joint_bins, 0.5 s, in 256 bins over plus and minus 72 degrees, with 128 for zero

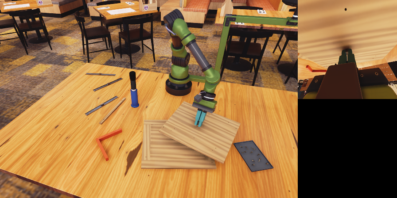R joints 14 30 57 123 -84 55 -91, 368 166 77, 39 -12 -91, 26 96 -1, 8. Camera 1059 164 720, -75 -26 -60, -31 95 -2

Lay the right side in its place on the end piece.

166 135 131 127 134 96 68 0
